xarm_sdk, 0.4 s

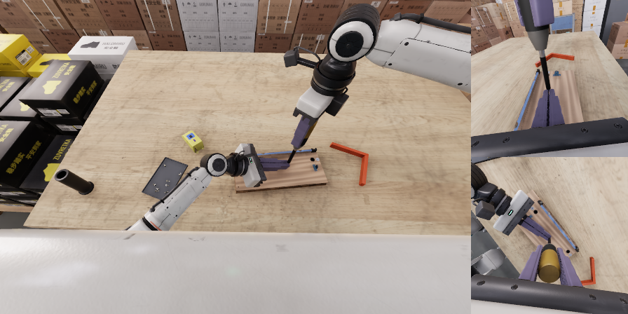R 447 -173 195, 0 0 -100, 75 -66 0, 34. L 443 -160 47, 25 -86 -44, -96 -28 0, 2. Base. Camera 138 1 597, 52 1 -86, 1 -100 0
right.set_servo_cartesian([447.0, -173.0, 194.7, 179.9, -0.2, 48.7])
right.set_gripper_position(225)
left.set_servo_cartesian([442.9, -160.1, 47.1, 179.9, -64.2, -73.6])
left.set_gripper_position(10)
base.move(0.0, 0.0, 0.0)

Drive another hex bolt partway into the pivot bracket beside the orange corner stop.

right.set_servo_cartesian([446.7, -172.9, 195.8, 179.9, -0.2, 51.1])
right.set_gripper_position(161)
left.set_servo_cartesian([443.1, -160.1, 47.2, 179.8, -64.1, -73.6])
left.set_gripper_position(0)
